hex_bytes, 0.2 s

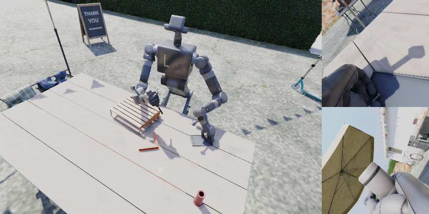R 32 620 868, 86 -51 6, 1 -11 -99, 0, tips 36 63 103, 20 35 71, 6 34 71, -9 29 67, -21 28 66. L 382 950 770, 3 100 -3, -75 5 66, 5, tips 17 -33 106, 18 -62 108, 6 -43 74, -10 -40 66, -21 -39 60. Base. Camera 948, 3 65 76, 100 -5 0

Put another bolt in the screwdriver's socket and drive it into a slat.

800800800800800800FFF800800800800800800800800800800800800800800800800800800800800800FDB80A7F07F080D8117F38018027E38007F47E57FC8067E4800800800
